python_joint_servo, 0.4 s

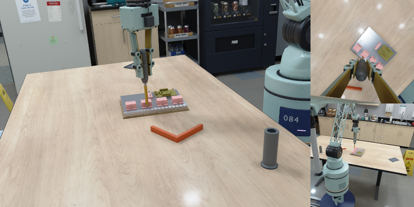R joints 56 24 115 0 41 -125, 390 -538 180, 0 0 -100, -93 37 0, 31. Torso joints 5. Base. Camera 1488 57 550, -83 -42 -38, -43 90 -6
arm.servo_j([0.980, 0.427, 2.005, 0.001, 0.717, -2.177])
arm.gripper.move(0.031)
torso.move(0.005)
base.move(0.000, 0.000, 0.000)

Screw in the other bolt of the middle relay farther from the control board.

arm.servo_j([0.980, 0.429, 2.005, 0.001, 0.717, -2.176])
arm.gripper.move(0.000)
